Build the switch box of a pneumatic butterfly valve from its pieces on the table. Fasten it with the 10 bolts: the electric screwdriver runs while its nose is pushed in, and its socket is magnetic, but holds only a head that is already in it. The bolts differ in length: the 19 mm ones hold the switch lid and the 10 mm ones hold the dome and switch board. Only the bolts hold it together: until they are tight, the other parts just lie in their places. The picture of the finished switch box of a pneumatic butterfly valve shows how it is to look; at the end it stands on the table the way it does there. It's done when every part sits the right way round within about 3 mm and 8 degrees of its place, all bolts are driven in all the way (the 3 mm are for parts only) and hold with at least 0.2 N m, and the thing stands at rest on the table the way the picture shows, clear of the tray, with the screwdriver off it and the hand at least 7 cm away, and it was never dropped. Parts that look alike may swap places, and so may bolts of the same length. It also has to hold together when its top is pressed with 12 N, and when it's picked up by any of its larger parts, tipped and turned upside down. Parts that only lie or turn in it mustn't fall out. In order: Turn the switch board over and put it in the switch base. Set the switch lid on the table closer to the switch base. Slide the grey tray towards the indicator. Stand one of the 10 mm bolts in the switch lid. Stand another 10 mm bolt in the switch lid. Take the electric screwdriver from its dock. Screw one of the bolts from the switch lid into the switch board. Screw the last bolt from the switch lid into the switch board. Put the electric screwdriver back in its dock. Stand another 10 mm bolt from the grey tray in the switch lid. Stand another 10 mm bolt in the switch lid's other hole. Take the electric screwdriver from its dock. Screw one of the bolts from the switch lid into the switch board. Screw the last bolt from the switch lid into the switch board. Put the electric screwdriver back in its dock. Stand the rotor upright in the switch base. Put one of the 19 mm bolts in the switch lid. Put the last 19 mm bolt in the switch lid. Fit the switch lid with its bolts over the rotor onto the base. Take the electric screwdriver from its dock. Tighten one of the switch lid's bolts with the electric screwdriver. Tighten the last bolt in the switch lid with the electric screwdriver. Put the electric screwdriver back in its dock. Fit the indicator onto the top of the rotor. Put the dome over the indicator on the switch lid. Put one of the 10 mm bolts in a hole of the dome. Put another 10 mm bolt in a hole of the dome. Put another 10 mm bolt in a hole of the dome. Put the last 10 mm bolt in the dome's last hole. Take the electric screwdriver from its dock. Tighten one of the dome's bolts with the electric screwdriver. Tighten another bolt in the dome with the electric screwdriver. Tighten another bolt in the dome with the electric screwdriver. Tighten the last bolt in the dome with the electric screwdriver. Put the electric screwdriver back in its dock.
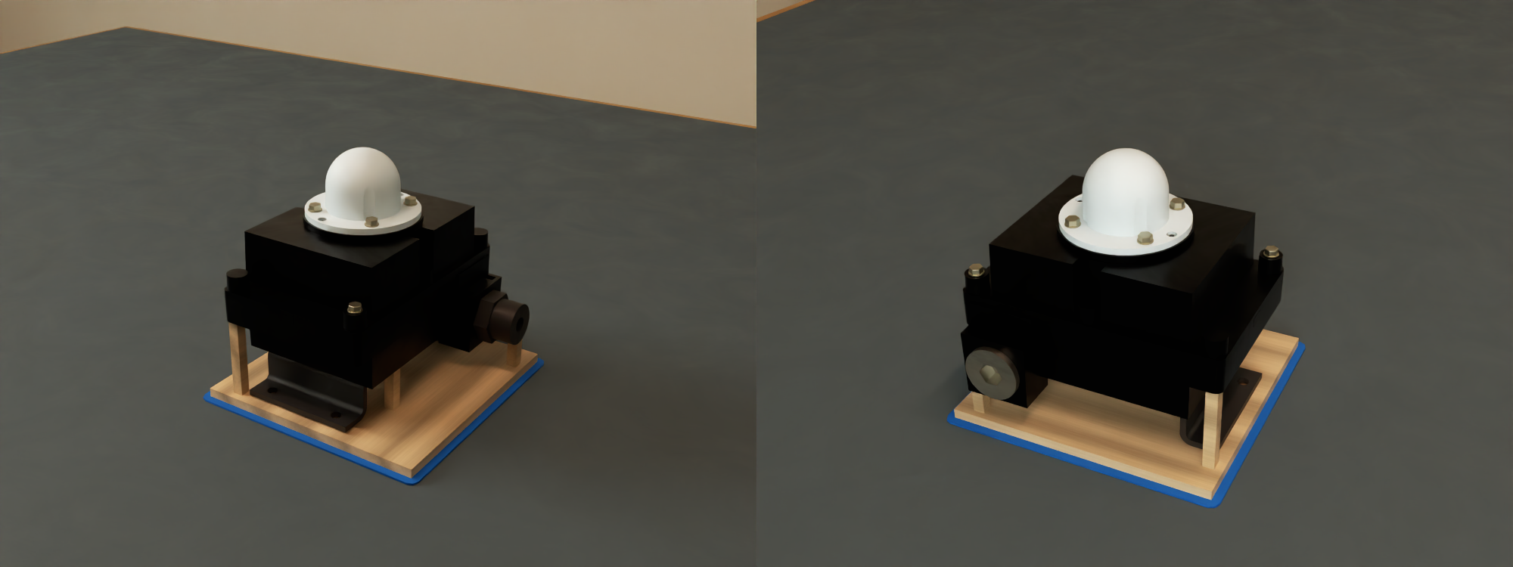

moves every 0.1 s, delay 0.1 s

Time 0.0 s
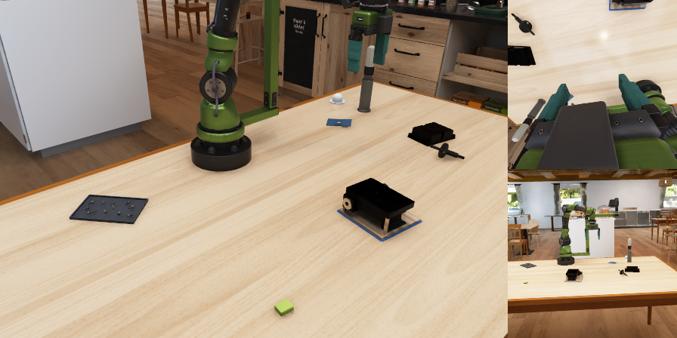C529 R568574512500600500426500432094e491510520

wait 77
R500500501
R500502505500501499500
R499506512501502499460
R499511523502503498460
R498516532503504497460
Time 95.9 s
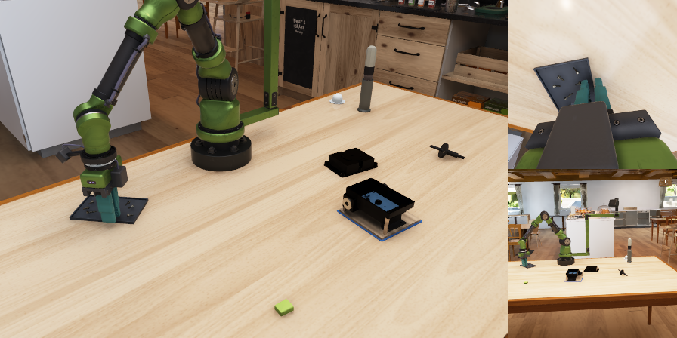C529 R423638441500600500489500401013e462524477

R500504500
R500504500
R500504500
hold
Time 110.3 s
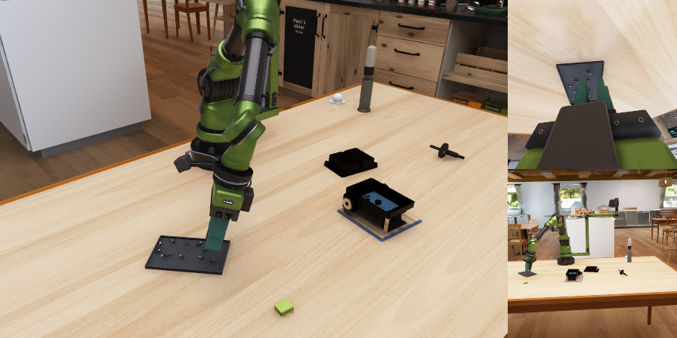C529 R482629409471595490509492401019e503529477

R511496515498492516500
R510496514499492516500
R510497514499492516500
R510497514500492516500
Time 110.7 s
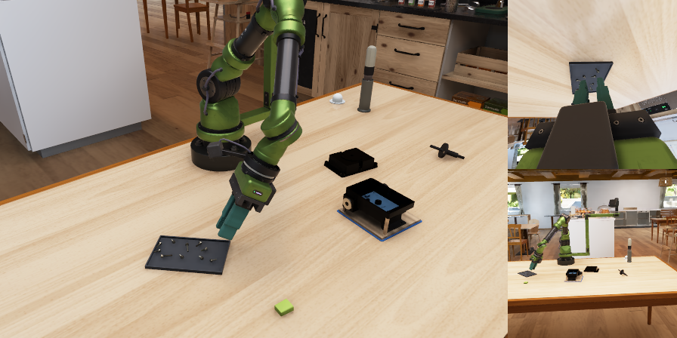C529 R487627416451586482523493403019e516530486

R510497512500493515500
R508497511500495514500
R506498508500496510500
R504499505500498506500
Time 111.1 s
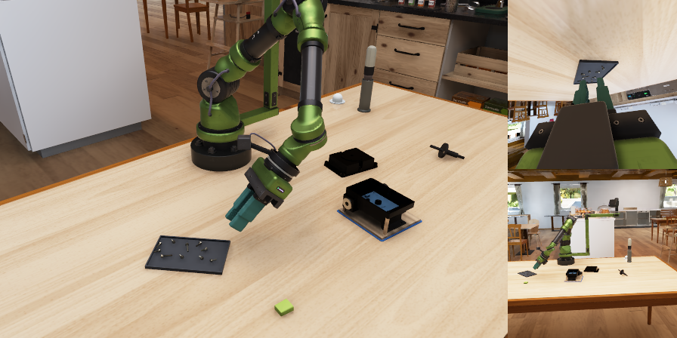C529 R491626421436573476533498406019e526534494

R502500503501499504500
hold
R500500501500500500500
hold
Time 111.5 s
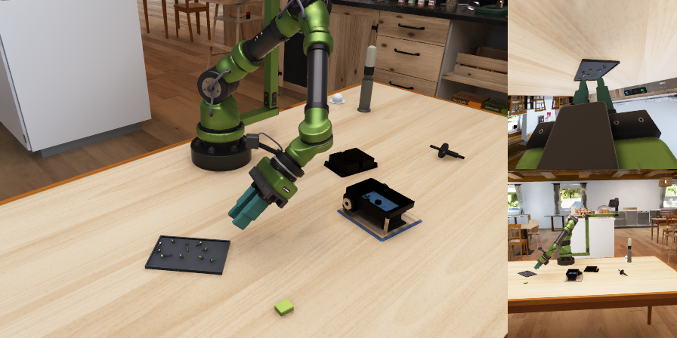C529 R492626422433571476535501406019e529536496

R500500500
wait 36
R497501499
R492502498500500501500
R485504497499500502500
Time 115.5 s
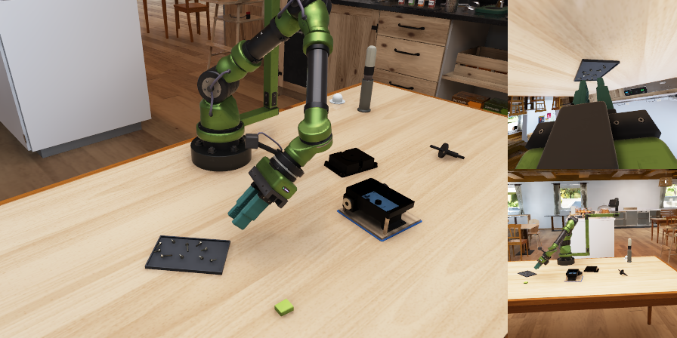C529 R491626422434571475535500406019e529536496

R478507494499501503500
R473511493499501504500
R472515492498501504500
R477516494498500504500
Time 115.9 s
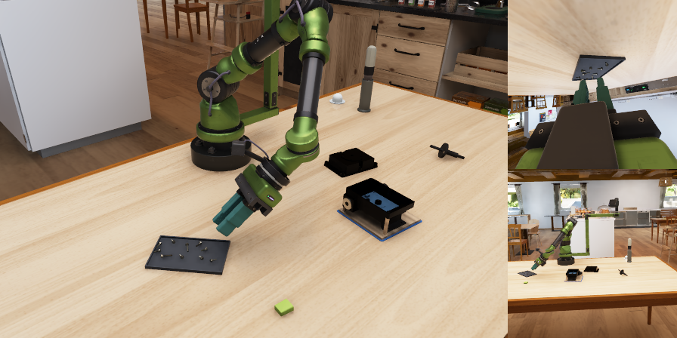C529 R482629419431568475534501406019e530539492

R484514495
R491510497500500501500
R497507499
R500504500
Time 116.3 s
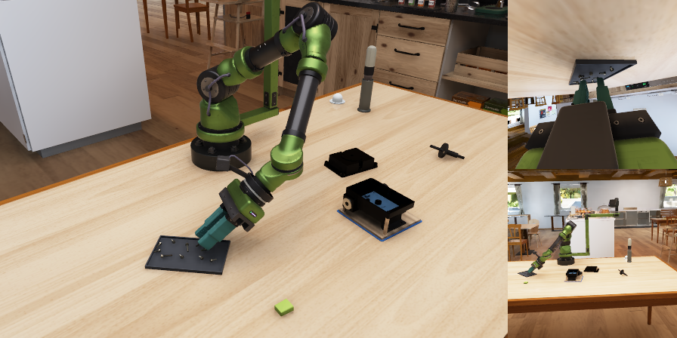C529 R475635417428564475534500406019e532545487

hold
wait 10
R500500500500500500494
R500501499
R500502499500499500500
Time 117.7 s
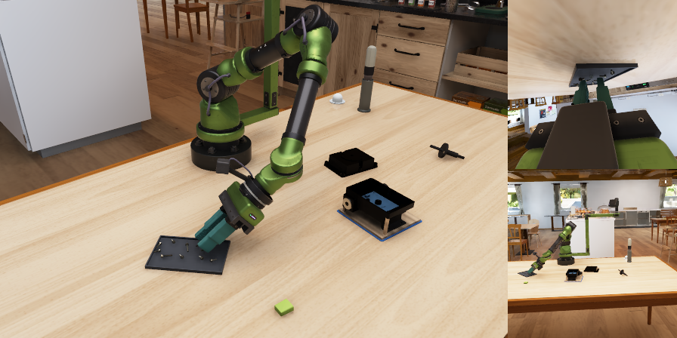C529 R475636417428565475533500406019e532546486

R500503500
R501503501500499500500
R500503500
R500503500
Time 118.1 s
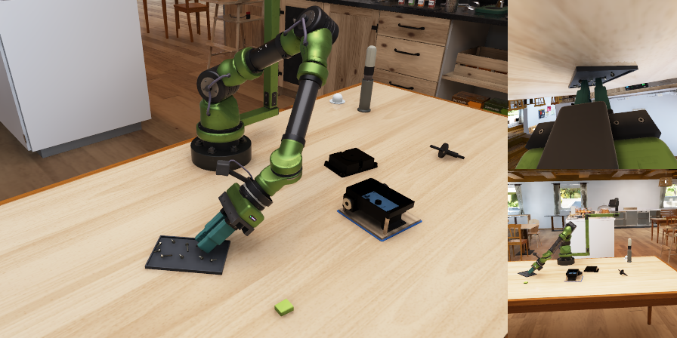C529 R475637417428564474535500406013e533546486

hold
hold
R500501500500500500495
hold
hold
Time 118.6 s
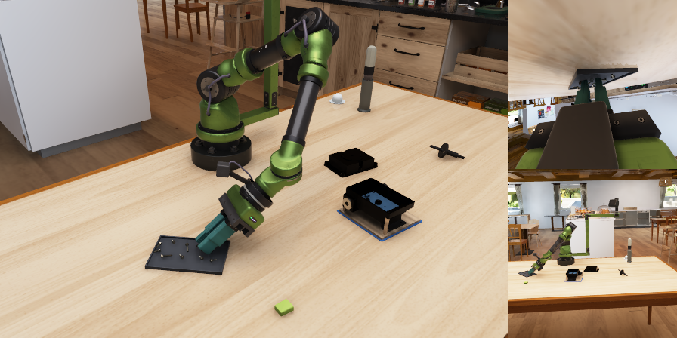C529 R475637417428564474535500406013e533547486

hold
R500501501500500500497
hold
hold
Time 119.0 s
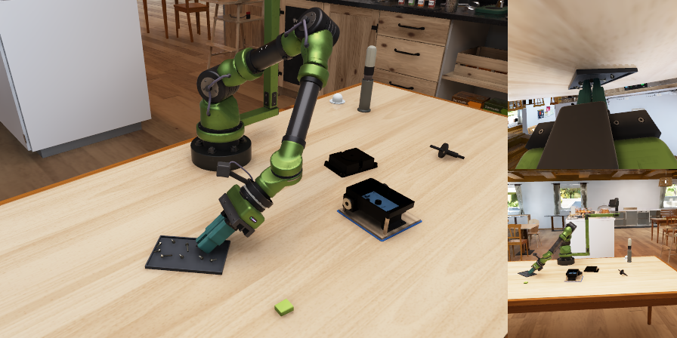C529 R475637417428564473535500406006e533547486

hold
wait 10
R500499501e502501501
R499497501
R501493501501500499500
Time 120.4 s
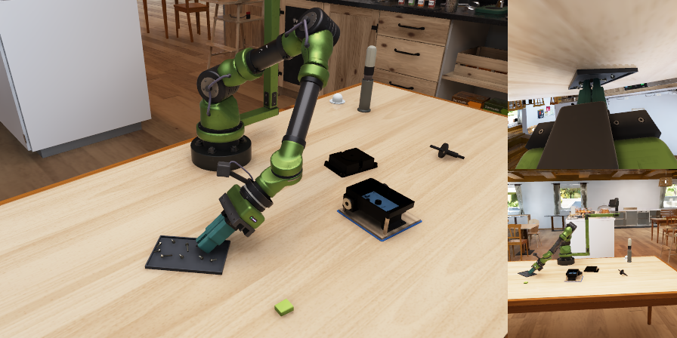C529 R475637417428564473535500406006e534547487

R507488503502500498500
R516486507503500495500
R527487512505499492500
R537490517507498489500
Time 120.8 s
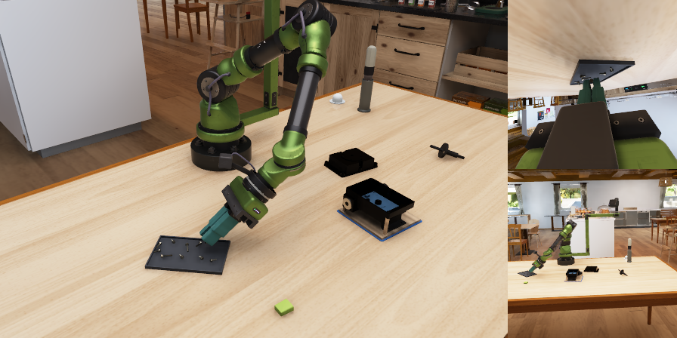C529 R478633419431568475535501406006e531542489

R545494522508498486500
R549497525509499484500
R550499528510498483500
R549500531510498483500e482482512
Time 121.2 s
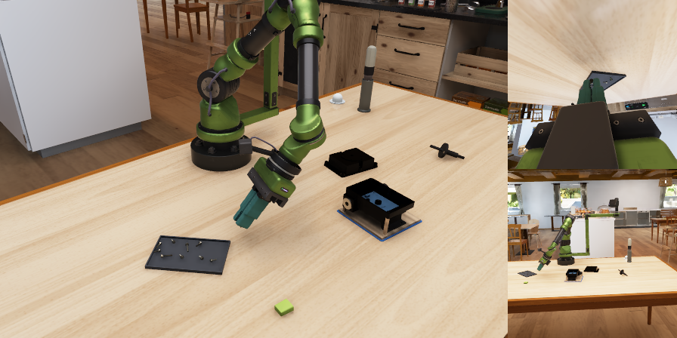C529 R496630428446582482538505408006e522530495

R547501534509498483500
R546501536509498483500
R544500536509498482500
R542500537509497482500
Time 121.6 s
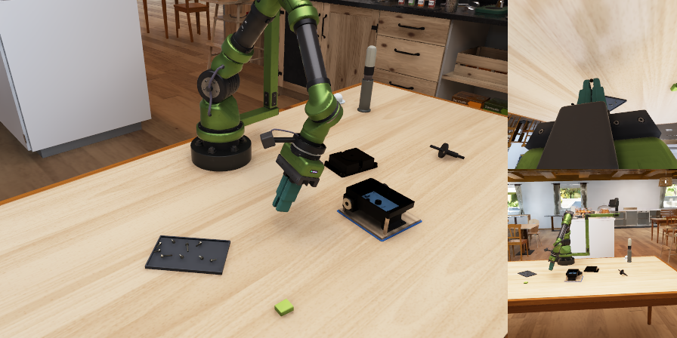C529 R517630442468595493543507410006e514523500

R540502540509497482500
R538503541508498483500
R536502542508498483500
R534501543508497482500
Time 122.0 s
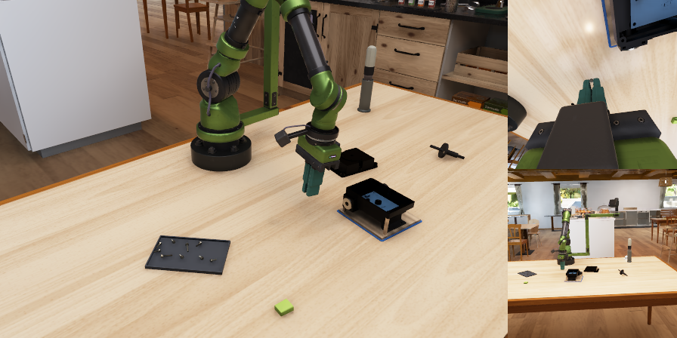C529 R534631459494600504548507413006e507518502

R531502544508497482500
R528503544508498482500e491496504
R526504543507498482500
R523506539506498483500
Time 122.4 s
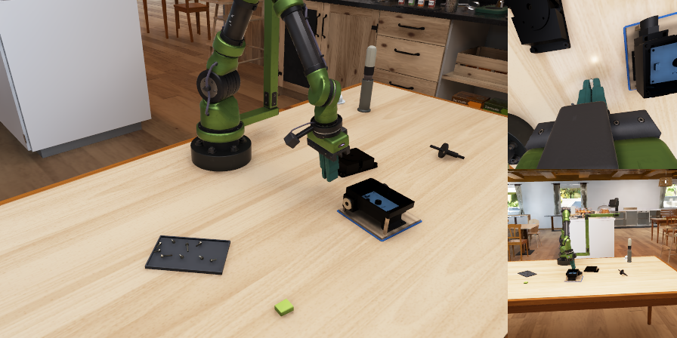C529 R547631478519597516553504416006e502515504

R517508532505498487500
R511509523504499491500
R506509513502500494500
R502507505501500497500
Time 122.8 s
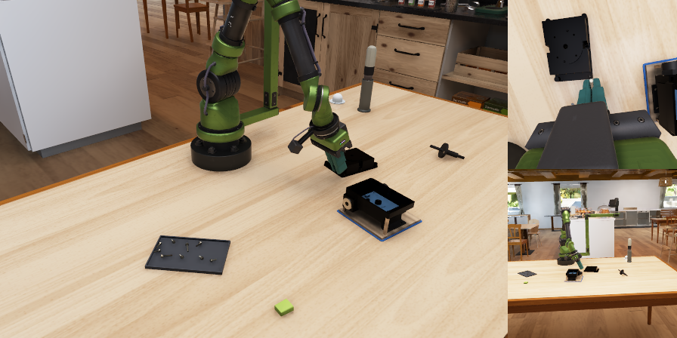C529 R555634493537590524556499417006e501516502

R500504501
R500502500
hold
hold
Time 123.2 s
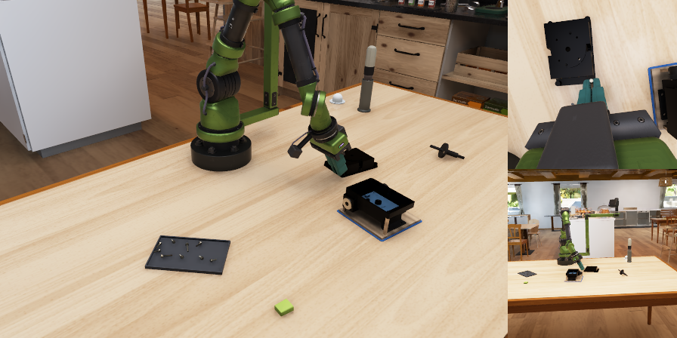C529 R556636494539589525556499417006e503517500

R500500500
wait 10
R500501499
R500502499
R500502499
R500502500
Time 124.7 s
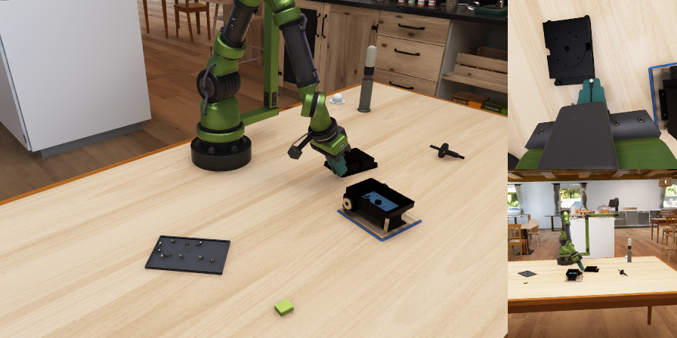C529 R555637494539589525556499417006e503517500

R500502500
R499502500
hold
hold
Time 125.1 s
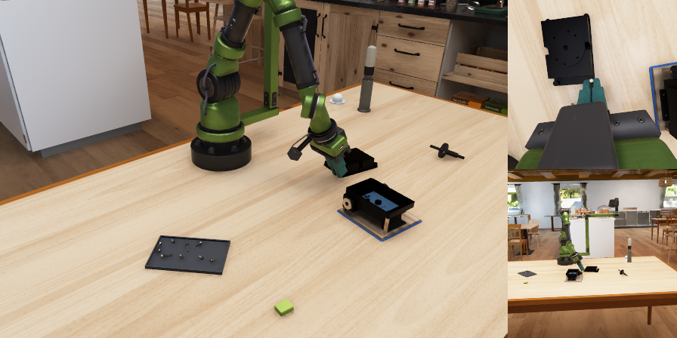C529 R555638494539589525556499417006e503517499

hold
hold
hold
hold
R500500500500500500506
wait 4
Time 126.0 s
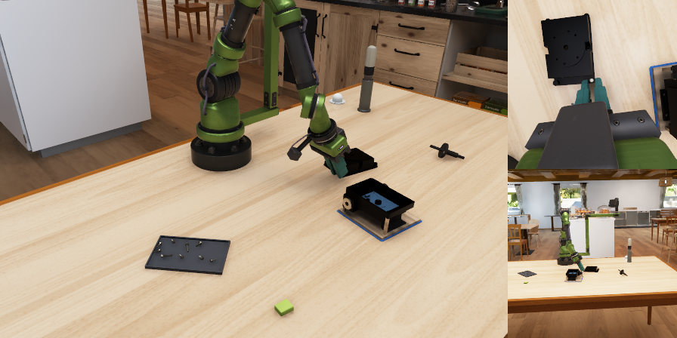C529 R555638494539589525556499417012e503517499

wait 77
R500498500
R500496500
R500492499
R499488496501501501500
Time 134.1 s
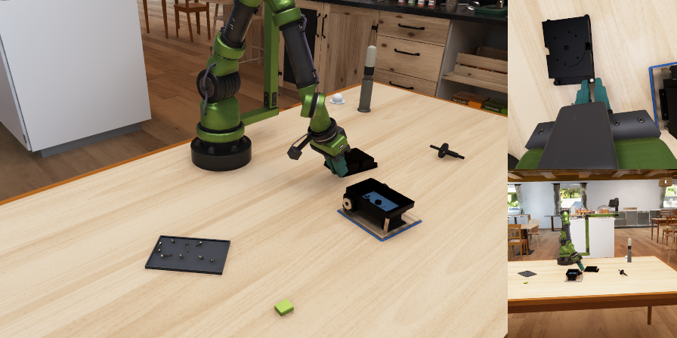C529 R555637494539589525556499417012e503517499

R496486491503503503500
R493486486505506505500
R488490479507508508500
R483494473508510510507
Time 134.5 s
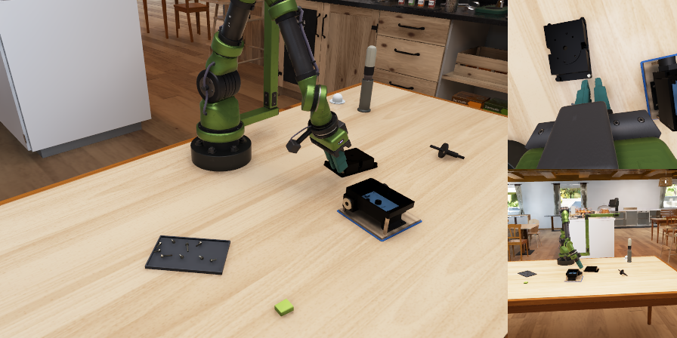C529 R554631490537589527552504415012e500515502

R479498470508512512500
R477499470508512513500
R476499469508512513500
R476498470507512513500
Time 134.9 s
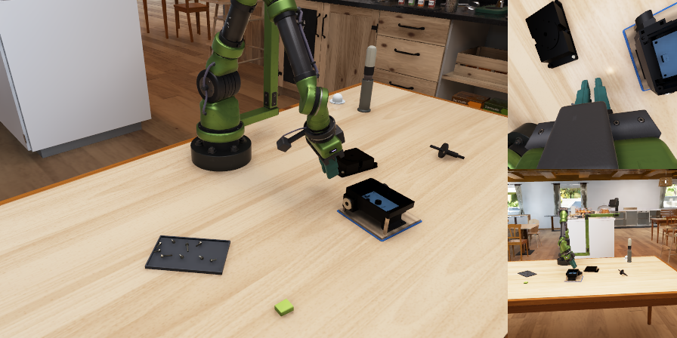C529 R545630478526591532535522409012e501517498

R475499471507512513500
R474500471507512513500e510510485
R473501472506512513500
R472501473505512514500
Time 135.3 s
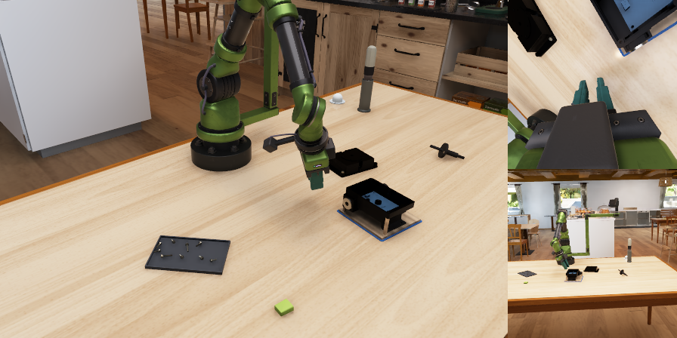C529 R534629465515591538512536408019e504520492

R470500473505513514500
R469499472505512514500
R467500473505512514500
R466501476504512514500
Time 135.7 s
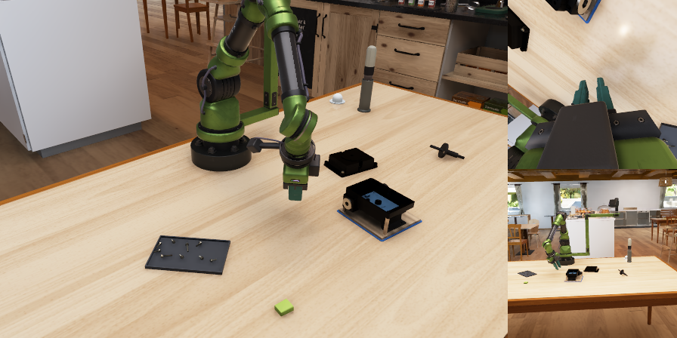C529 R522629453503590543487543411019e507525484

R465502478503512515500
R464502478503511515500e506517482
R463502478503511515500
R463502480502512515500
